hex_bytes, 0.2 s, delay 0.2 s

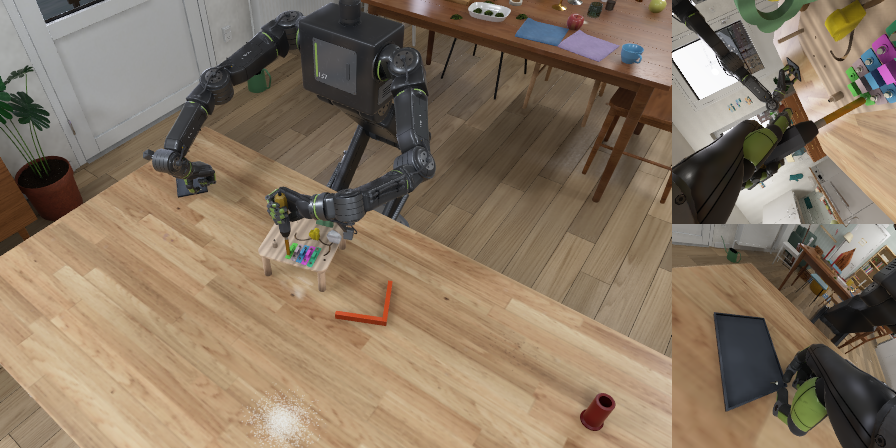R -453 1115 1258, 0 100 0, 50 0 87, 1, tips 18 35 107, 18 59 108, 6 44 74, -10 40 66, -22 39 59. L -192 892 880, -88 30 -38, 37 -7 -92, 0, tips 65 -96 79, 21 -30 72, 5 -28 61, -11 -27 55, -27 -34 64. Base. Camera 1890, -1 71 70, 100 2 0

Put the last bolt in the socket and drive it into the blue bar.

800800800800800800FE28008008008008008008008008008008008008008008008267FE810800800800FFF800800800800800800800800800800800800800800800800800800
